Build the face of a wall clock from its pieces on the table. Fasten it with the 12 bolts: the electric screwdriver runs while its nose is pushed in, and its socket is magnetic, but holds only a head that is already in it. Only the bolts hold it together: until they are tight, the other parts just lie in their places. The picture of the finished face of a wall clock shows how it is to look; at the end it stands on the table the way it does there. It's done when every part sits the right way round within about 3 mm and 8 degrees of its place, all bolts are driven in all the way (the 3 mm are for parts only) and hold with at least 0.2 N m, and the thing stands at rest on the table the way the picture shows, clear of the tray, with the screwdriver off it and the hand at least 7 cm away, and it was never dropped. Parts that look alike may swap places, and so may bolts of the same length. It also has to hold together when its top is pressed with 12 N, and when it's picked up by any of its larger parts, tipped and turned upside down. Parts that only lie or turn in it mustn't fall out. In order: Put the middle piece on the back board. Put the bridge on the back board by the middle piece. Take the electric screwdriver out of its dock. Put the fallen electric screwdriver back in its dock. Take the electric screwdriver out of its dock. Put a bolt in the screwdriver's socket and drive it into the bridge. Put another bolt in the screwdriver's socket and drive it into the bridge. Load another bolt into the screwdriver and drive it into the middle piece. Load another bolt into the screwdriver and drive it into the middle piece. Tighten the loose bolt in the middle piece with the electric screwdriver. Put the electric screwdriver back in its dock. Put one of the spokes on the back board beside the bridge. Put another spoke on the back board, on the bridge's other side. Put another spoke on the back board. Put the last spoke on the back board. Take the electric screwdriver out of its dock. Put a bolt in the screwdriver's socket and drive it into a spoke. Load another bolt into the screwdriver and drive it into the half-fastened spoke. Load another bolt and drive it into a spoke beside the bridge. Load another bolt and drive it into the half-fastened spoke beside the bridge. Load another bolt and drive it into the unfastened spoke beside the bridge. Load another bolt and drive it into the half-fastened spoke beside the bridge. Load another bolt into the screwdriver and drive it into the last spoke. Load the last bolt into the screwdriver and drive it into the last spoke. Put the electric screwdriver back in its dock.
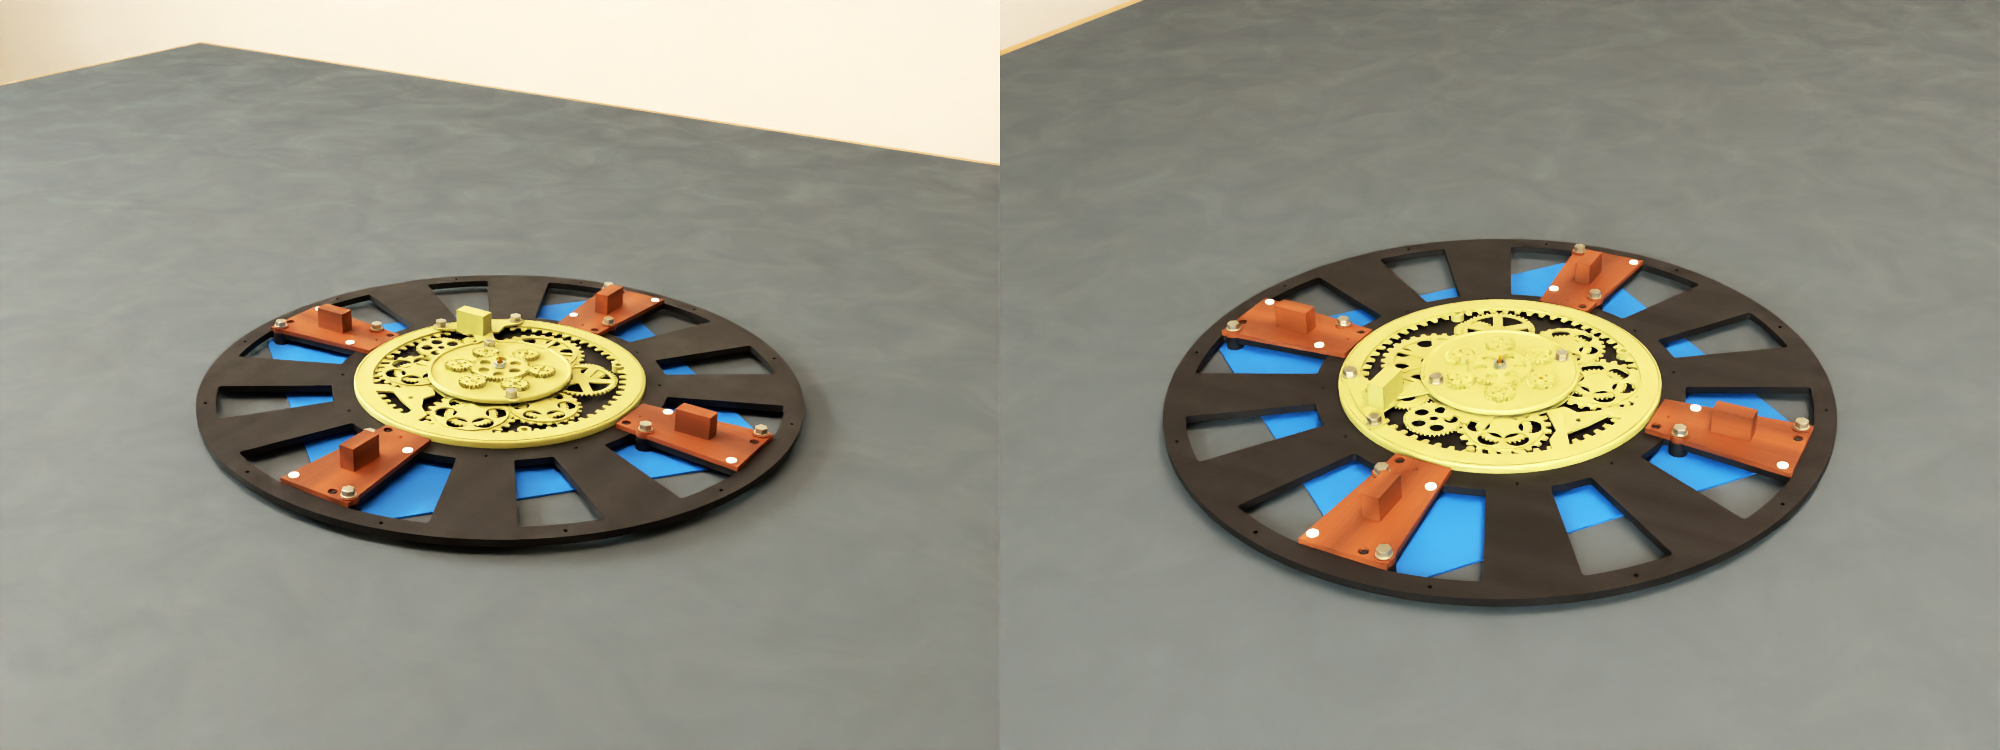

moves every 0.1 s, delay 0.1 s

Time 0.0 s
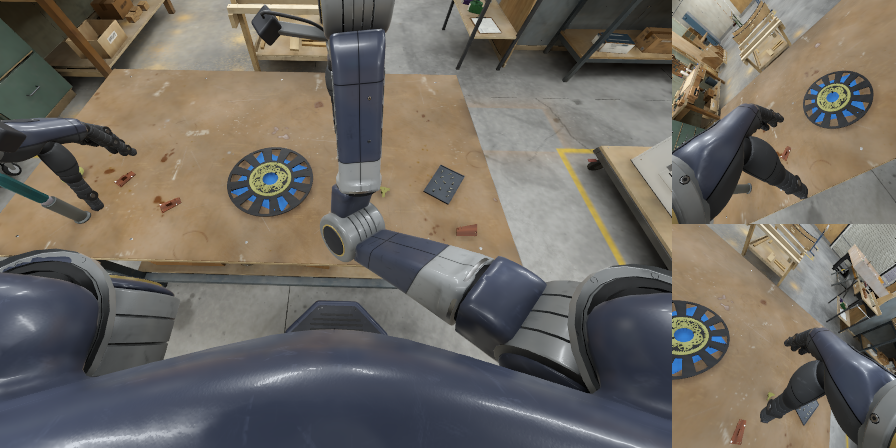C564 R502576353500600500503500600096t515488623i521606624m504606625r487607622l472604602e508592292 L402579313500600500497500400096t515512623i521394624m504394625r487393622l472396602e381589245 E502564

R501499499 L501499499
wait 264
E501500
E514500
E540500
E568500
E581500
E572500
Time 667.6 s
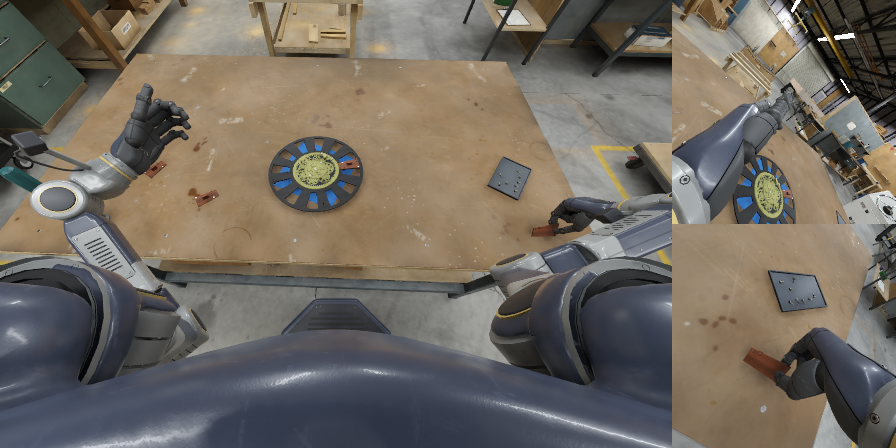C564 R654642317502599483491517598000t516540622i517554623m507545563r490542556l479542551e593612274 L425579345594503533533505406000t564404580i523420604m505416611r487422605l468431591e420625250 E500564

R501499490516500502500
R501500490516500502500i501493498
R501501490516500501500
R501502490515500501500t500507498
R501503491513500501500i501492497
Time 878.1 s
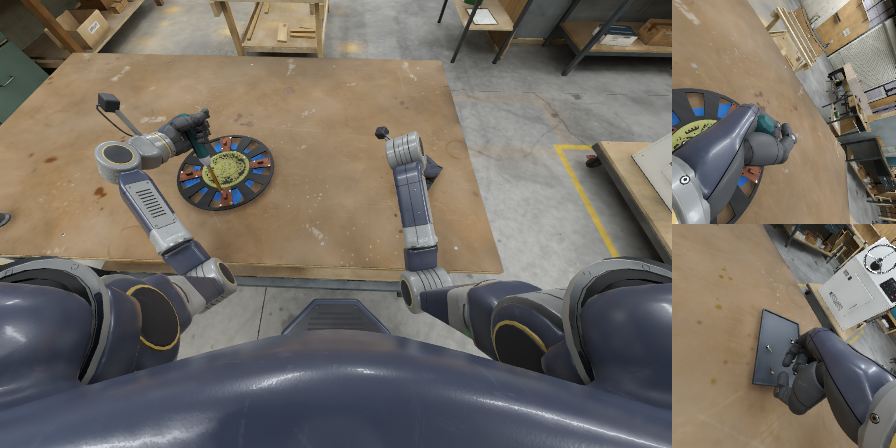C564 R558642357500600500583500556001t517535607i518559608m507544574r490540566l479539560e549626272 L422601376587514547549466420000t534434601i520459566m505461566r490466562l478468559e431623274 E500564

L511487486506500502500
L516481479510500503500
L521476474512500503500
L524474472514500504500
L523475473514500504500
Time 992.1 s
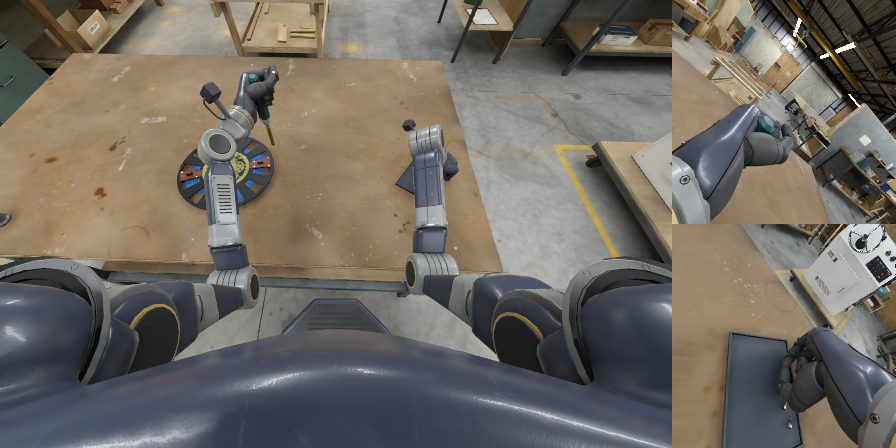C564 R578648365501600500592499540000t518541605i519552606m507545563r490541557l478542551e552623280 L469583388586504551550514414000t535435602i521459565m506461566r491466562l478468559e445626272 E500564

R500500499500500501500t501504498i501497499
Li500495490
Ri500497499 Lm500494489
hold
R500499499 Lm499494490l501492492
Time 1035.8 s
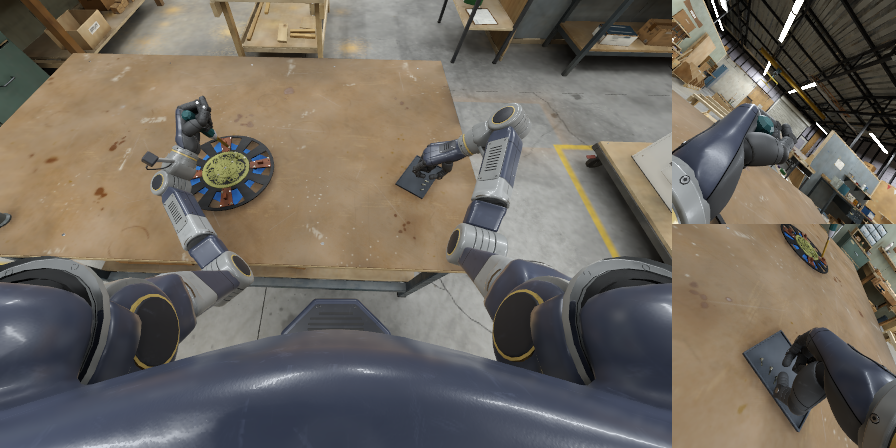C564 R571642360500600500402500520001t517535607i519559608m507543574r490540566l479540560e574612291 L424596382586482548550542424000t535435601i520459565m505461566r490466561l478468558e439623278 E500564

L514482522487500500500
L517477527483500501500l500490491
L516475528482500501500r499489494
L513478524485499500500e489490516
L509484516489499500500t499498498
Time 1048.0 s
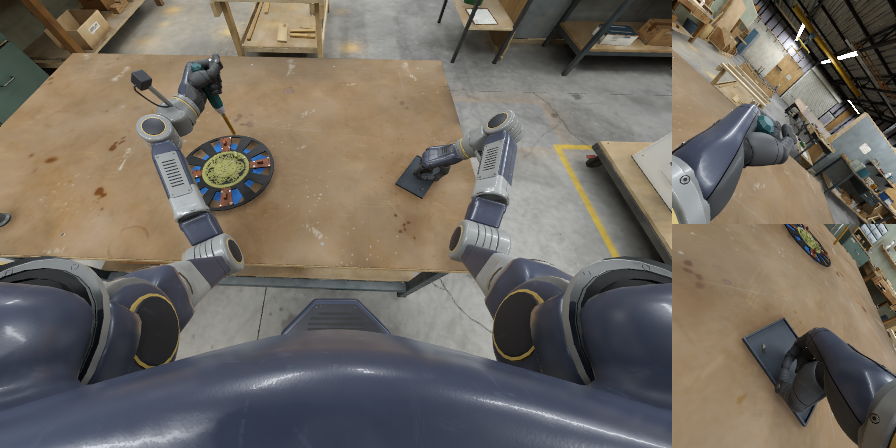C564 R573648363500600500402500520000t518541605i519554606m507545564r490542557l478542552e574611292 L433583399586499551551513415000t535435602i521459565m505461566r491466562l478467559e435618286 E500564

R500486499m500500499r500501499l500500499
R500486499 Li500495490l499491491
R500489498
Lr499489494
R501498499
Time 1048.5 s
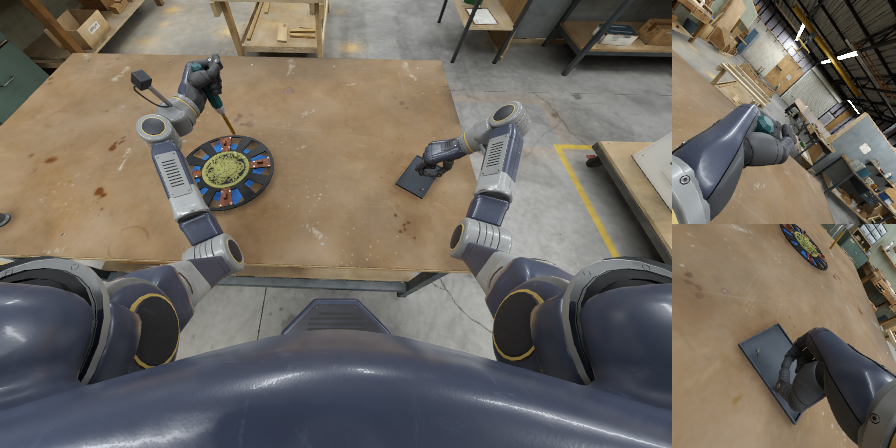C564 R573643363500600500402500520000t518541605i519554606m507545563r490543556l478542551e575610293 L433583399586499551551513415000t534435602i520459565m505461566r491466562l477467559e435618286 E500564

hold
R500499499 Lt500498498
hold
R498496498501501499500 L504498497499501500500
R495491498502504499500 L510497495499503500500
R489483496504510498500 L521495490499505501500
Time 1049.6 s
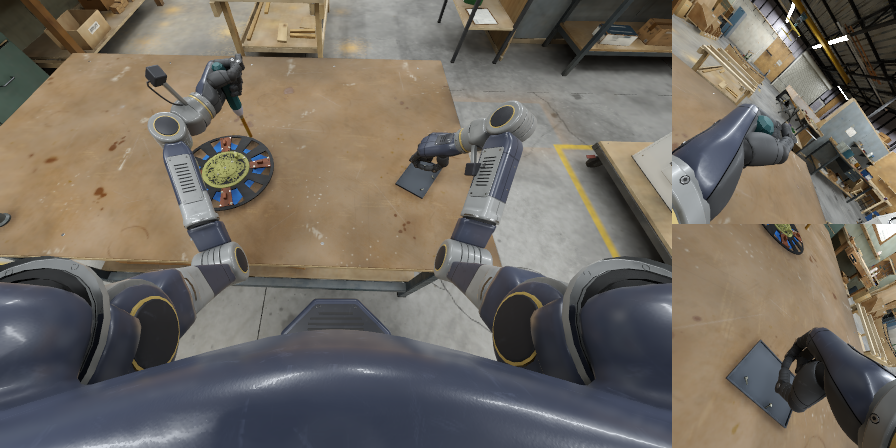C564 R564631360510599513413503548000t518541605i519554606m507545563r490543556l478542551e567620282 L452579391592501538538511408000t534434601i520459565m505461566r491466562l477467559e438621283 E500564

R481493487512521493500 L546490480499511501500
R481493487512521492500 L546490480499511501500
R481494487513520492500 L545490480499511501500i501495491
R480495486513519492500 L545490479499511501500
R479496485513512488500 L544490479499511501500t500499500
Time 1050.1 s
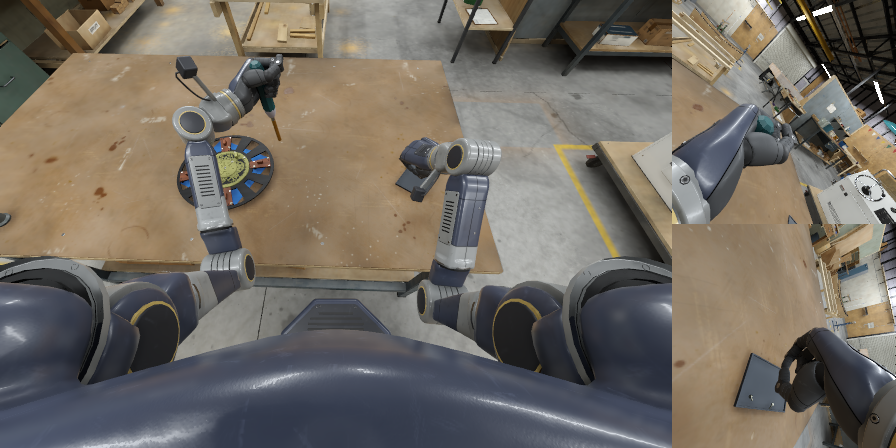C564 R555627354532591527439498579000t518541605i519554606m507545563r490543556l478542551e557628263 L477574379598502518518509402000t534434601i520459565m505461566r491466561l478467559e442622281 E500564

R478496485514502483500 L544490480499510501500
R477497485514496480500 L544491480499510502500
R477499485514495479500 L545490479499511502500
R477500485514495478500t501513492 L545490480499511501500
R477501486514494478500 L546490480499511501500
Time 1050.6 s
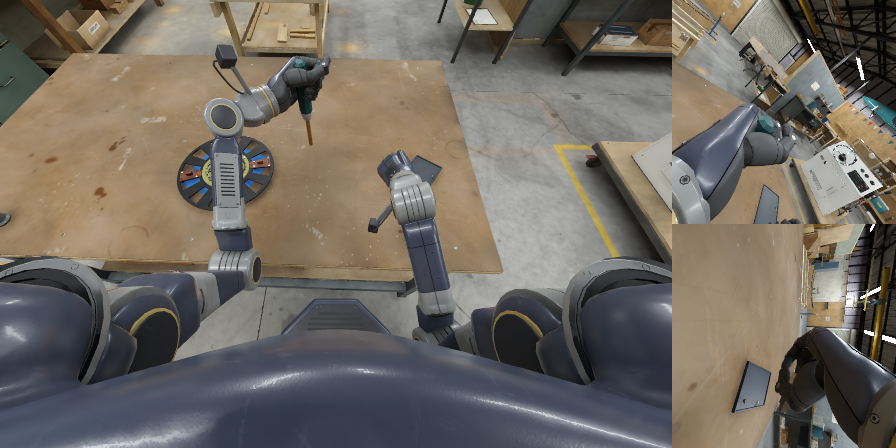C564 R544624347558567546442494581000t518541605i519554606m507545563r490543556l478542551e554630243 L502569368600503498498507400000t535435602i521459565m505461566r491466561l478467559e446621283 E500564

R479501489514494479500 L546490480499510501500t499498498
R480500493514495479500i503487492 L545490479500510501500
R479500501512496483500 L543493479499510501500
R477499510507497490500 L541497480499509501500l500491490
R479498517503499495500 L532506482500506501500
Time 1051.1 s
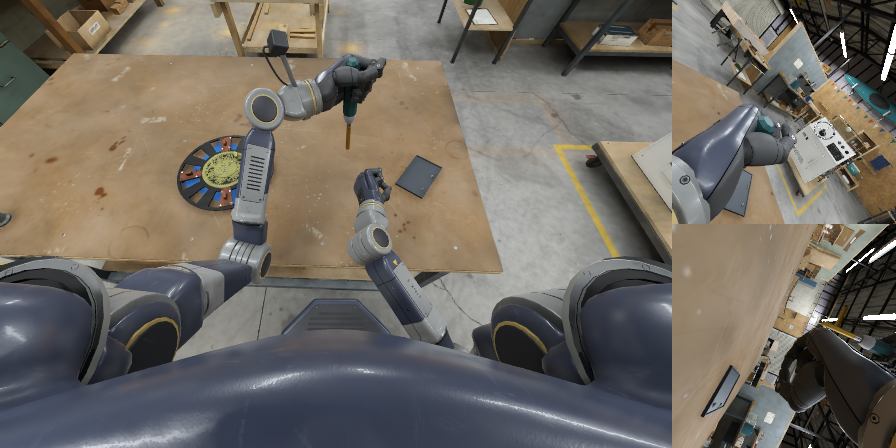C564 R532623344571529565433499574000t518541605i519553607m507545563r490543556l478542551e557629232 L527565356598504478478505403000t535434601i521459565m505461566r491466561l478467559e452619287 E500564

R483498520502500497500 L521514485
R488499517502499498500 L512516489
R491499511501499498500 L507511492l500490491
R495499505 L503505496
L501501498
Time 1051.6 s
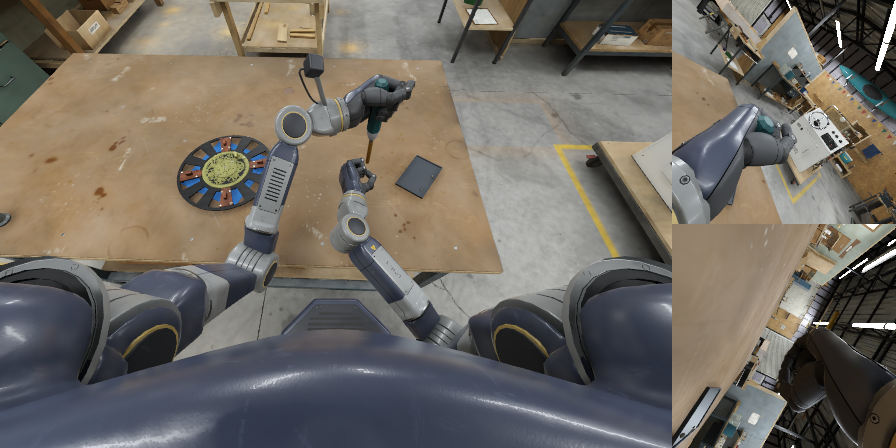C564 R523623353571521567432500573000t518541605i519553607m507545563r490543556l478542551e555630246 L538571349596504473473505404000t534434601i521459565m505461566r491466561l478468558e454621283 E500564

hold
Lt499499500
Lr498489494
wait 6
Lt500498499
hold
hold
Lt499498498r499489493
hold
Ll500490492
hold
hold
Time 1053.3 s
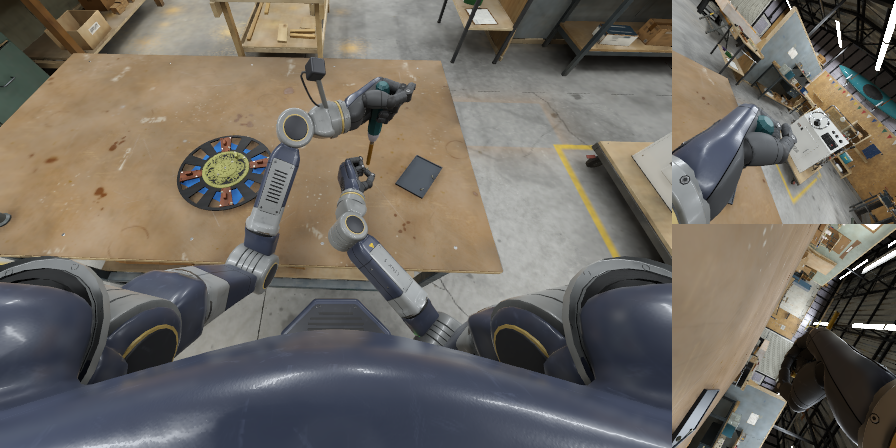C564 R523623354571521567432500573000t518541605i519553607m507545563r490543556l478542551e555630246 L538572349596504473473505404000t534434601i521459565m505461566r490466561l478467558e454621283 E500564

hold
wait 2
L500499500500497500500
L500499501500494500500r499489494l499491491
L501499503500489501500t499499499
L502499506501483501500
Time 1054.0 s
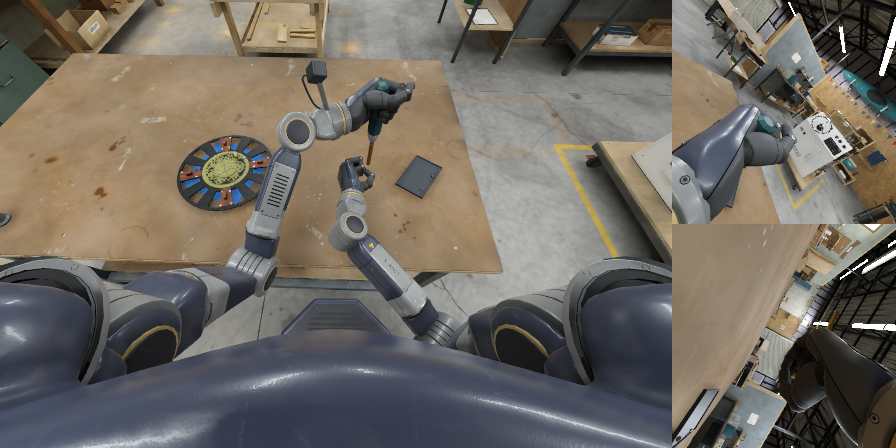C564 R523623354571521567432500573000t518541605i519553607m507545563r490543556l478542551e555630246 L538572351598504482482504402000t534434601i521459565m505461566r491466562l477467559e455622281 E500564

L502499506501484500500
L501498503500488500500t500499500
R500499500 L500498501500493501500
hold
hold
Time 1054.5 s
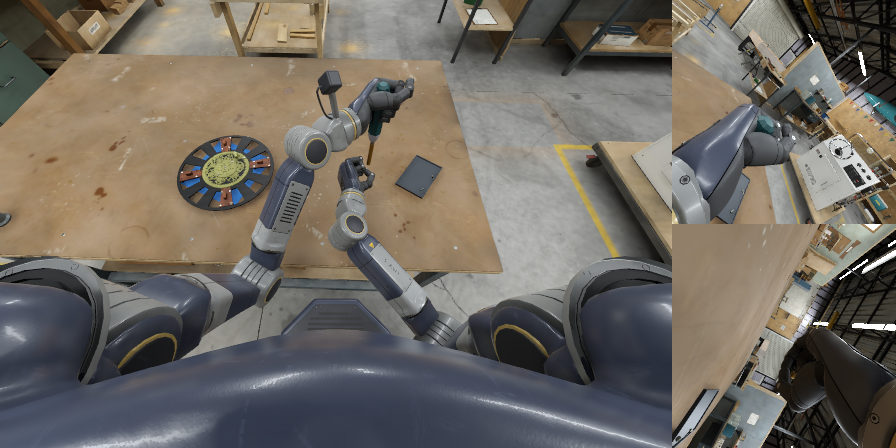C564 R523623354571521567431500573000t518541605i519553607m507545563r490543556l478542551e555630246 L539571354600504501501505400000t535435602i521459565m505461566r491466562l477468559e457624277 E500564

Ll500490491
hold
Li500495490
hold
Lt499498499
hold
hold
hold
Lt500498498
hold
Lr499490493
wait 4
Li501495491
hold
Lt499499500
hold
R500498501500498500500
R501497502500497500500 Lr499489494
R501497503500496500500
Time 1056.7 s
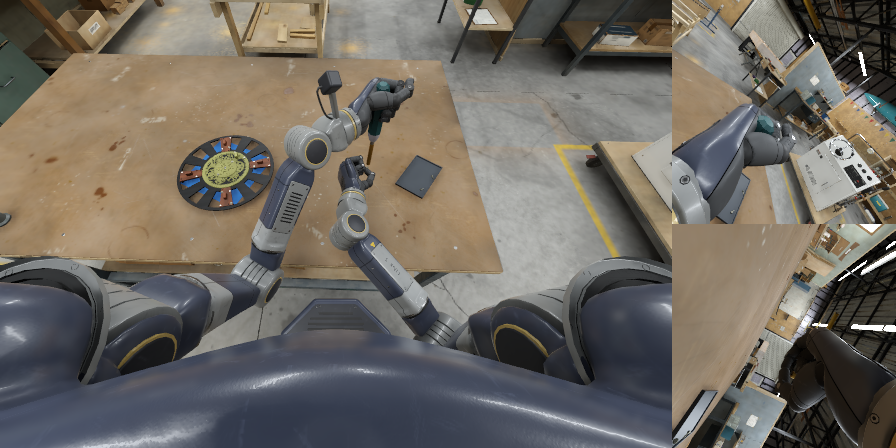C564 R523622355570521568430501571000t518541605i519553607m507545563r490543556l478542551e555630246 L539571354600504501501505400000t534435602i521459565m505461566r491466561l478467559e457624277 E500564

R501496504500495500500
hold
hold
hold
Lt499498499
hold
hold
Lt500498498
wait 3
R500499499 Lt499499499
R500498498
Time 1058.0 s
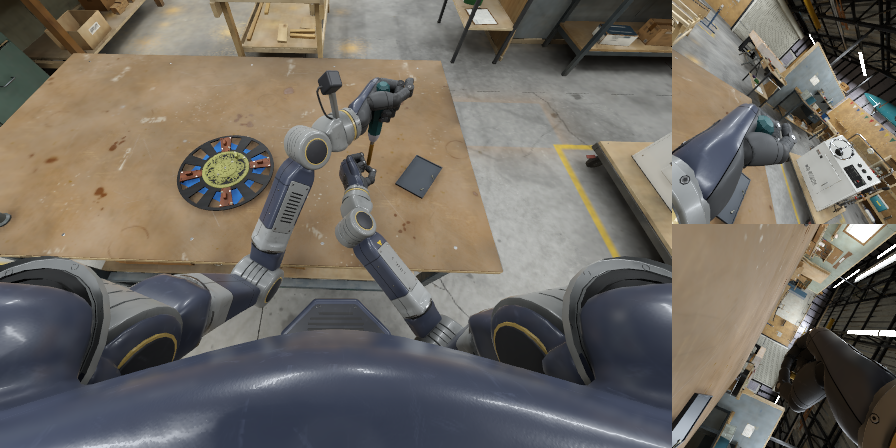C564 R523621356567521571427501568000t518541605i519553607m507545563r490543556l478542551e555630245 L539571354600504501501505400000t535434601i521459565m505461566r491466562l478467559e457624277 E500564

hold
R499498498
R499498498500499500500
R500497498500498500500
R501497498500496500500
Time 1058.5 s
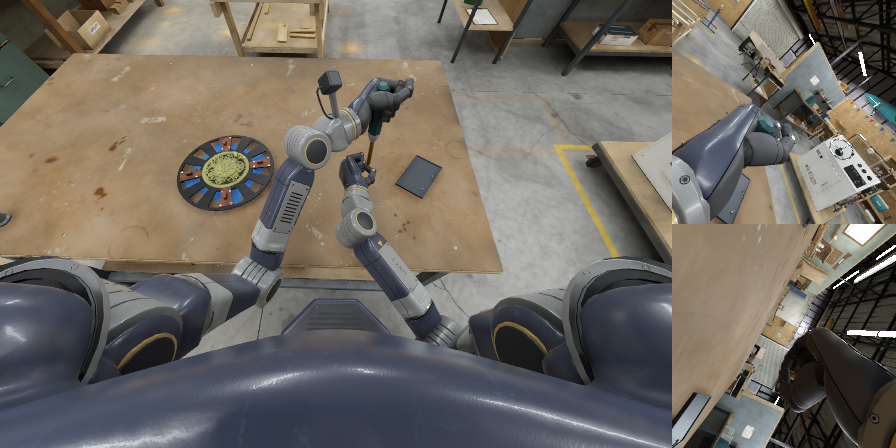C564 R523621355566522572426501567000t518541605i519553607m507545563r490543556l478542551e555630244 L539571354600504501501505400000t534435601i521459565m505461566r491466562l478467559e457624277 E500564

R500497499501494500500
R500499499500491500500 Lr498490493
R500499499500490500500 Lt500499500
R500499499500499500500i503487491
R500500499500510500500 L500499499500500500500
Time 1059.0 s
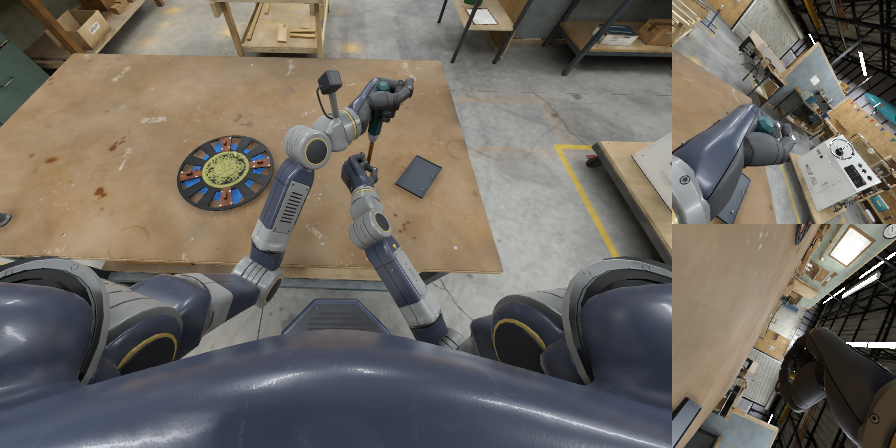C564 R523620356556521580418501558000t518541605i519553607m507545563r490543556l478542551e556630239 L539571354600504501501505400000t535435602i521459565m505461566r490466561l478467559e457624277 E500564

R499500500500516500500
R498499500501517500500
R499498499501507500500
R500498498500495500500 Lt499498499
R501498498500493500500 Lr499489494
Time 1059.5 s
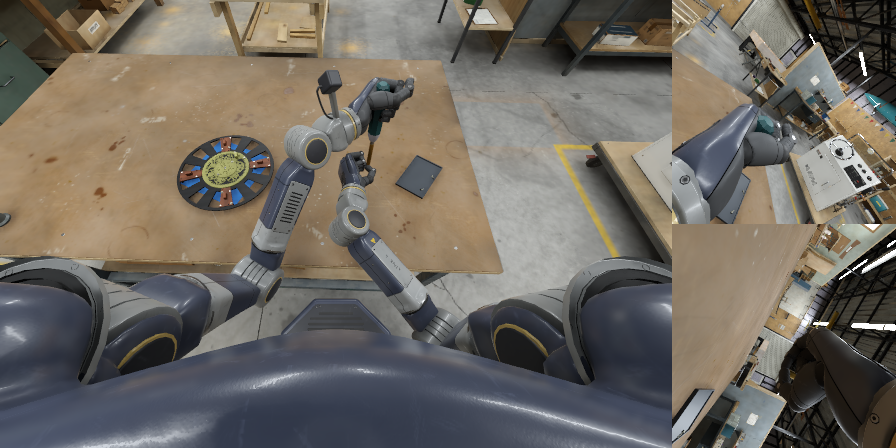C564 R523620355570521568430500572000t518541605i519553607m507545563r490543556l478542551e555630248 L539571354600504501501505400000t535435602i521459565m505461566r490466561l478467558e457624277 E500564

hold
hold
hold
hold
hold
hold
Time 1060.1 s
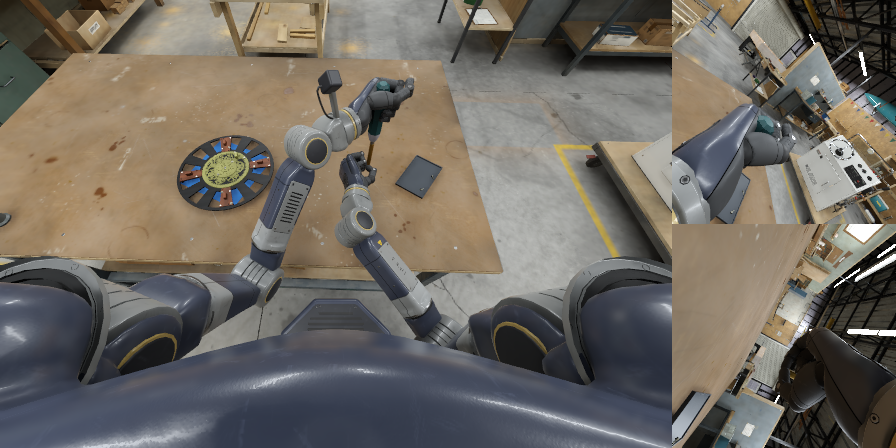C564 R523620356567521571427501568000t518541605i519553607m507545563r490543556l478542551e555630245 L539571354600504501501505400000t534435602i521459565m505461566r490466562l478467558e457624277 E500564

R500500499500499500500 Lr499489493
R500502499500498500500
hold
Lt499498498
hold
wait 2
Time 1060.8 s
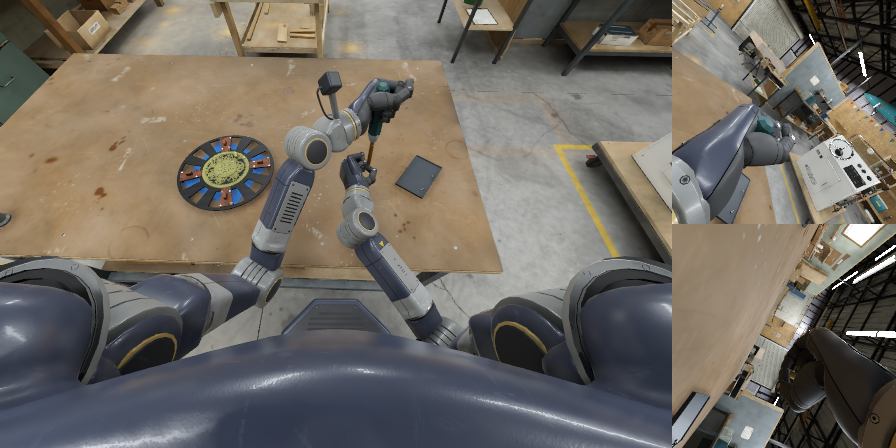C564 R523620356566521572426501567000t518541605i519553607m507545563r490543556l478542551e555630244 L539572354600504501501505400000t534434601i521459565m505461566r491466561l478467558e457624277 E500564

hold
Lr499489494
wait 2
Lt500499500
Rt501510494i502490493
Rt500504498i501496498
Rt500499500i500501500
Rt500498500i499502500
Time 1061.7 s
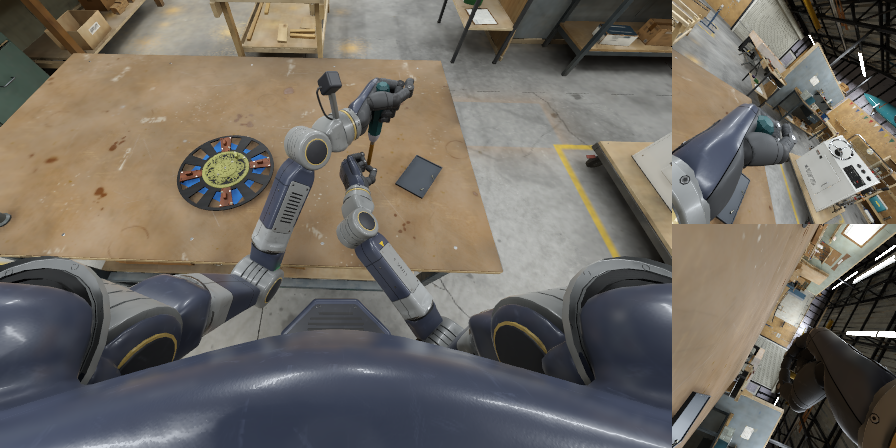C564 R523620356566521572426501567000t517541606i520553607m507545563r490543556l478542551e555630244 L539571354600503501501505400000t535435602i521459565m505461566r491466562l478467558e457624277 E500564

Rt501496500i499504500
Rt500495500i499505500
Rt500493501i499507500m500499505r500500503l500499501
Rm500499506r500498506l501498505
Rm499500507r500499504l501499504
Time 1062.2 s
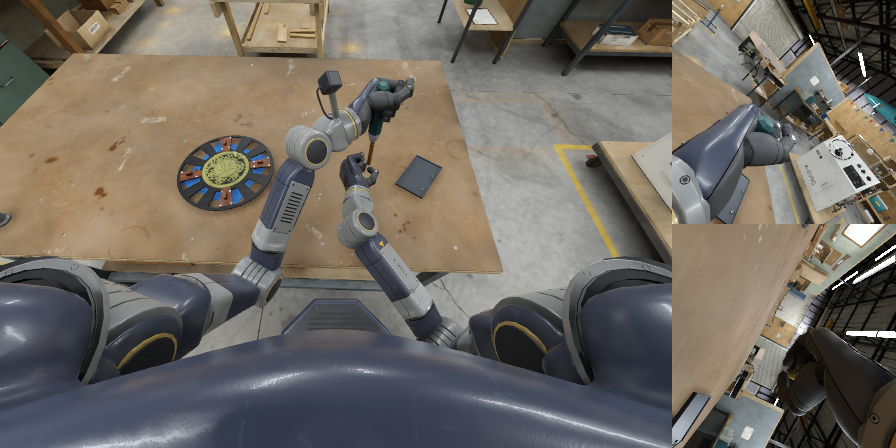C564 R523621356566521572426501567003t517534606i518561607m507544566r490543558l478541551e555630244 L539571354600503501501505400000t535435602i521459565m505461566r491466562l478467558e457624277 E500564

Rt500498500m499500506r500498505l500500504
Rm500500505l501499504 Lt499498498
Rm500500502r500498503
R499500498m500500502r500500502l501499503
R497500496r500500502
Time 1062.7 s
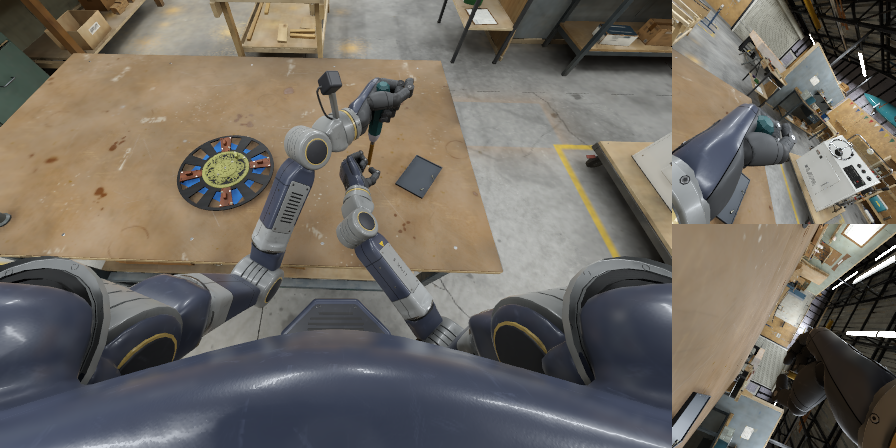C564 R523621356566521572426501567007t517531606i518563607m506543573r490540564l479539558e555630244 L539571354600504501501505400000t534434601i521459565m505461566r491466562l478467558e457624277 E500564

R496501492l500500501
R500501484 L498497500
R505502476500500501500t500503500i500497500 L496494501t500499500
R512501479496501506500t500502500i500499500 L488493505500498501500
R519501489490504512500t501506498i501495498m500500498r500500498l500500498 L479494510500497501500i500495491
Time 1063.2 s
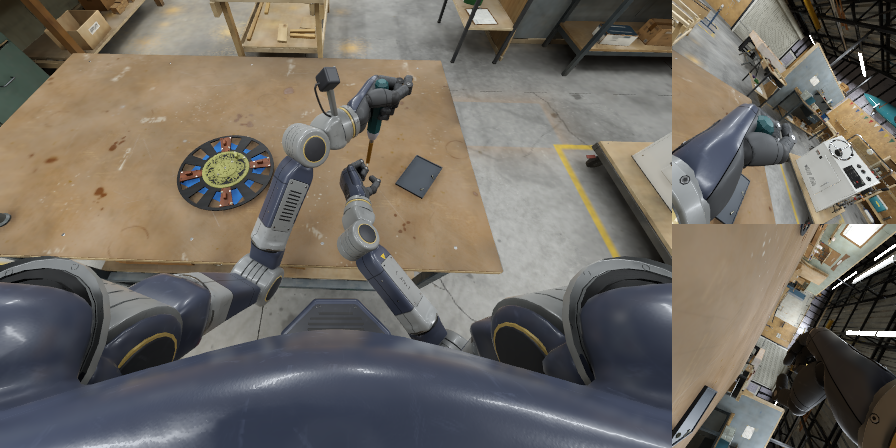C564 R525622347565526572426499567004t517533606i518561607m506543574r490540566l479539560e557630236 L537570355600504502502505400000t535435602i521459565m505461566r491466562l478467558e457623278 E500564

R524500500486506517500t501511495i502490495m500500497r500500497 L468498516500494501500
R524499508485506520500t502514493i503487493m500500497r500500497l501500497 L459503520500492501500e487502497
R525499511484506521500i502491496m500500497r500500497l501501497 L455506520500491500500t499498499r499490493
R525500511484506522500t501506498i500495499m500500497r500500497 L454506519501491500500
R526500510484506522500t499493503i498506504m500500504r500500502l500500503 L455505519500491501500
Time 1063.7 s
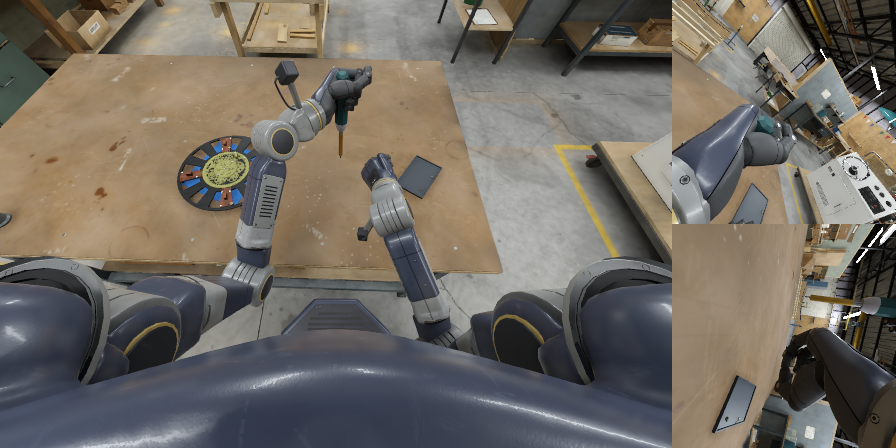C564 R537624350557562554434495575000t519542603i521553604m506543570r490540562l479540556e555630242 L518572365599503515515505401000t535435602i520459565m505461566r491466561l478467558e452624277 E500564

R526500510484506521500t499493503r500499503 L455505519500491501500
R525502511484503519500i499505503 L455505519500491500500
R525503511484500517500r500500502 L454505520500491500500
R524504510485491513500i499500500 L455505520500490501500
R522505509487481508500 L456505520500490501500l500490491
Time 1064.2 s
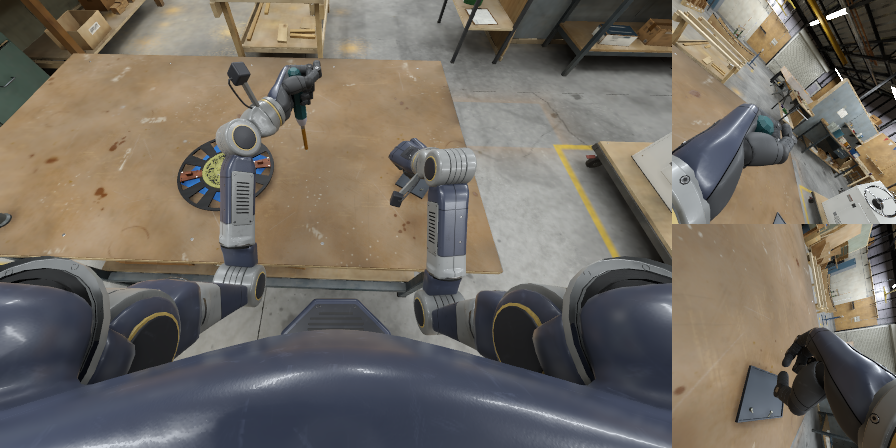C564 R550626355532591528440497580001t517535606i519559608m506543574r490540565l479539559e556629261 L492575377595503531531505405000t534435602i520459565m505461566r491466561l478467558e448625275 E500564

R522505509489476505500 L456505520500491501500
R522505509489475505500 L455505520500491501500i501495491r499489494
R522506509489475505500 L455506520500490500500t499498498
R521507509489476505500 L455506519500490500500
R521509509489476505500 L455505519500491500500
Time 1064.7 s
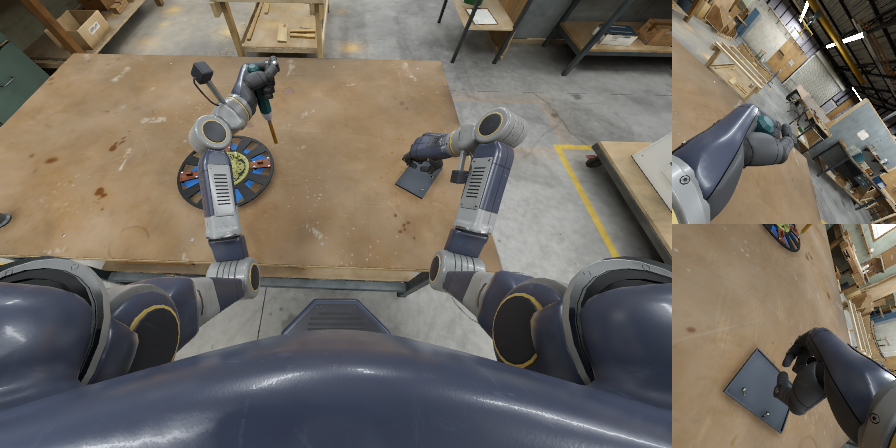C564 R562630360512598517411503545001t517535606i518559608m506543574r490540566l479539559e565622279 L468579389588504548548505412000t534434602i520459565m505461566r491466562l478467558e445624277 E500564

R520511508490477504500 L455505519500491501500
R519518506491479504500 L455506520499490501500
R518523504492482503500 L455505520500490501500
R514520502495488502500 L456505520500491500500t500499499
R509513501497493501500 L456505520499491500500
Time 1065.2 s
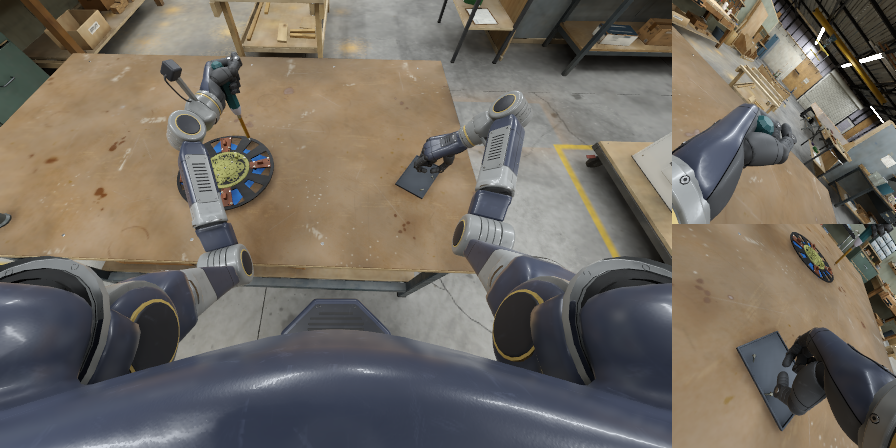C564 R572640363501600501400501507001t517535606i518559608m506543574r490540566l479539559e575609294 L443582401578504562562505422000t534434601i520459565m505461566r491466562l478467558e440621282 E500564

R503506500499496500500 L456505520499490501500
L456505519500490501500
L457507519500490500500t499499500
L459510518500491500500
L469514513499494500500
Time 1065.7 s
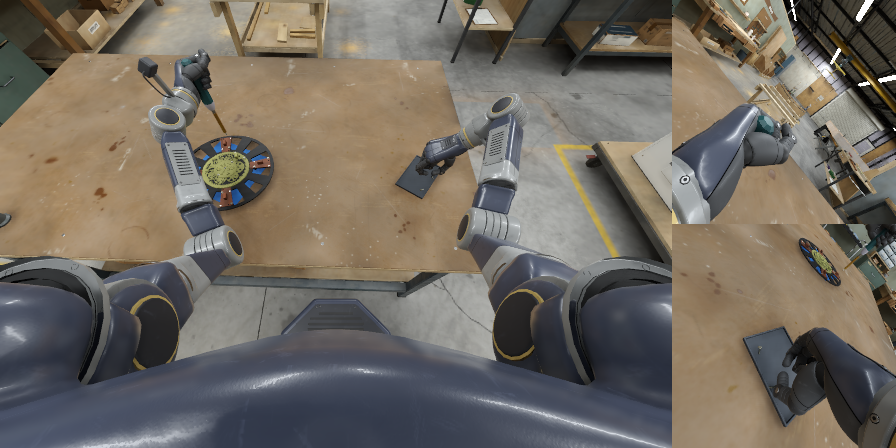C564 R573642363500600500400500502001t517535606i518559608m506543574r490540566l479539559e577606296 L418587413566503575575505434000t534435602i520459565m505461566r491466562l478467558e435615290 E500564

L480517508
L490515504
L495510502
L498504501
Lr498489493
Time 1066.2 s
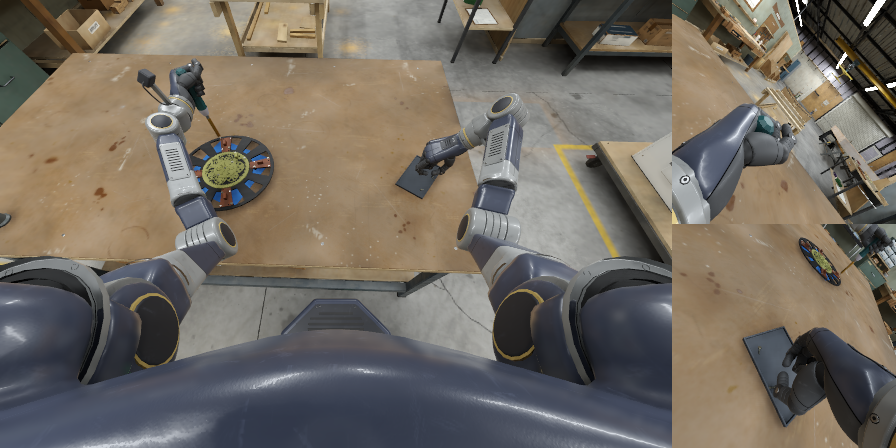C564 R573642363500600500400500502001t517535606i518559608m506543574r490540566l479539559e577606296 L410594418564503577577504436000t534435602i520459565m505461566r491466562l478467558e432612293 E500564

Lt500498499
hold
L500499498
hold
hold
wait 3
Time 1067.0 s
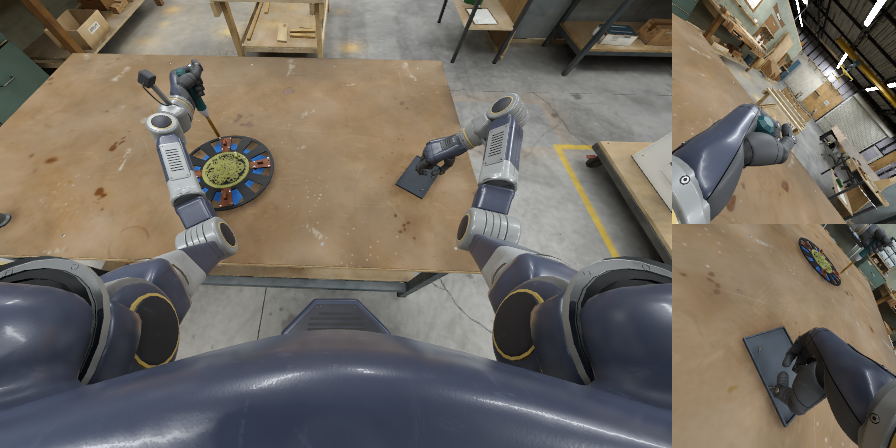C564 R573642363500600500400500502001t517535606i518559608m506543574r490540566l479539559e577606296 L410594418563503577577504436000t535435602i520459565m505461566r490466562l478467558e432612293 E500564

Lr499489494
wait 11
Lt499498498l499491491
hold
hold
Lt499499499
hold
Ll500490491
hold
Lr499489493
hold
hold
Lt500499500
hold
hold
hold
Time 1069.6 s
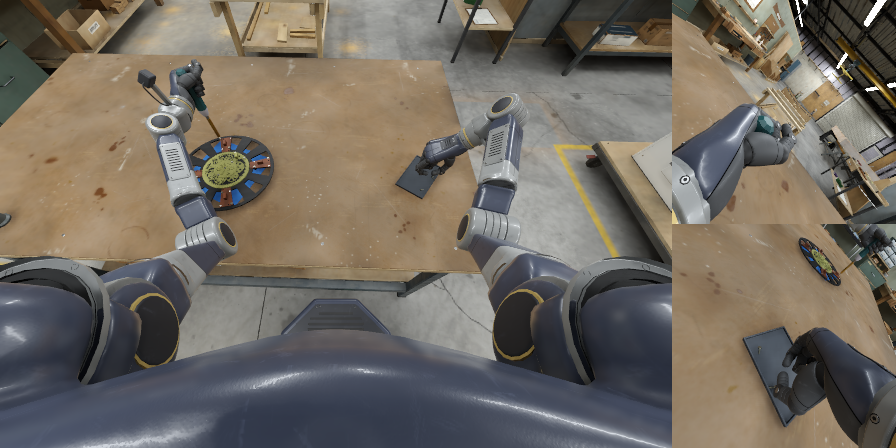C564 R573642363500600500400500502001t517535606i518559608m506543574r490540566l479539559e577606296 L410594418563503577577504436000t535435602i520459565m505461566r491466561l478468558e432612293 E500564

Lr499489494
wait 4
Lt499498499
hold
L501498500
L501499500
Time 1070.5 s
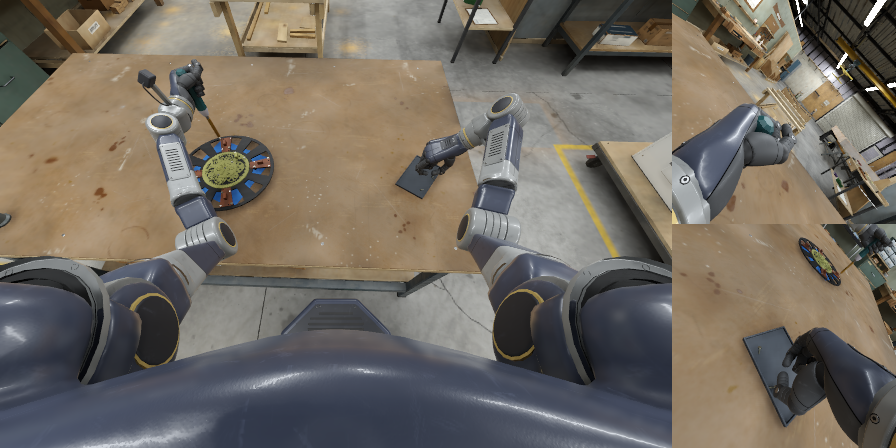C564 R573642363500600500400500502001t517535606i518559608m506543574r490540566l479539559e577606296 L410594418563503577577504436000t534435602i520459565m505461566r491466562l478468558e432612293 E500564

Ll500490491
L500500499
L500501499
L500502498
L500502498
